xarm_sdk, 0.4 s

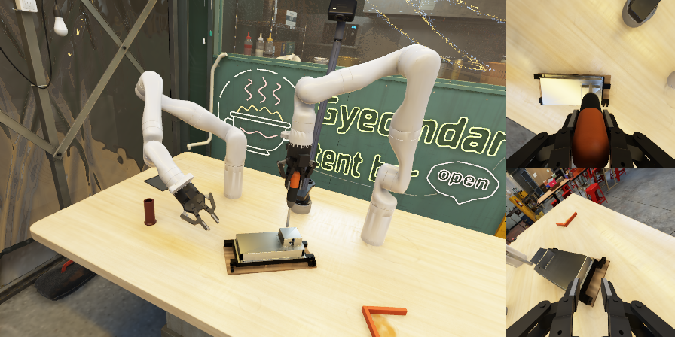R 478 -193 901, 9 82 -56, 81 -39 -44, 31. L 305 30 1042, 0 0 -100, -62 78 0, 35. Camera 1173 251 1484, -83 -36 -42, -43 90 8
right.set_servo_cartesian([477.7, -193.5, 901.1, -141.6, -44.4, 35.2])
right.set_gripper_position(312)
left.set_servo_cartesian([305.5, 30.0, 1042.3, 179.8, -0.1, -141.3])
left.set_gripper_position(344)

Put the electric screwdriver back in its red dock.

right.set_servo_cartesian([466.8, -172.8, 930.0, -124.5, -26.4, 14.6])
right.set_gripper_position(382)
left.set_servo_cartesian([341.1, 11.6, 1073.1, 179.8, -0.3, -120.8])
left.set_gripper_position(252)
